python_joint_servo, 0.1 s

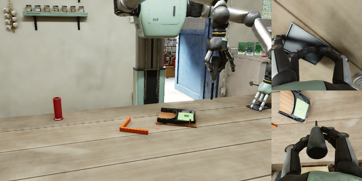R joints 104 -9 -116 65 -70 25 75, 569 83 1030, -1 1 -100, 0 100 1, 27, tips 0 -23 144, 23 18 146, 0 22 146, -23 78 145. L joints 74 60 -121 70 -51 14 47, 424 514 764, -14 -10 -98, -56 83 -1, 0, tips 0 9 129, 23 -94 136, 0 -5 131, -23 -99 132. Torso joints 823. Base. Camera 1482 -562 1211, -93 27 -26, 28 96 0
right.servo_j([1.823, -0.164, -2.020, 1.127, -1.215, 0.440, 1.313])
right.gripper.move(0.027)
right.move_thumb(0.000, -0.023, 0.144)
right.move_index(0.023, 0.018, 0.146)
right.move_middle(0.000, 0.022, 0.146)
right.move_ring(-0.023, 0.078, 0.145)
left.servo_j([1.290, 1.048, -2.113, 1.215, -0.893, 0.248, 0.827])
left.gripper.move(0.000)
left.move_thumb(0.000, 0.009, 0.129)
left.move_index(0.023, -0.094, 0.136)
left.move_middle(0.000, -0.005, 0.131)
left.move_ring(-0.023, -0.099, 0.132)
torso.move(0.823)
base.move(0.000, 0.000, 0.000)

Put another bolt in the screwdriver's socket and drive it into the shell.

right.servo_j([1.825, -0.164, -2.019, 1.129, -1.217, 0.441, 1.314])
right.gripper.move(0.012)
right.move_thumb(0.000, 0.005, 0.131)
right.move_index(0.023, -0.004, 0.137)
right.move_middle(0.000, -0.003, 0.136)
left.servo_j([1.303, 1.057, -2.112, 1.231, -0.911, 0.239, 0.828])
left.move_thumb(0.000, 0.004, 0.125)
left.move_index(0.023, -0.087, 0.140)
left.move_middle(0.000, 0.005, 0.124)
left.move_ring(-0.023, -0.093, 0.137)
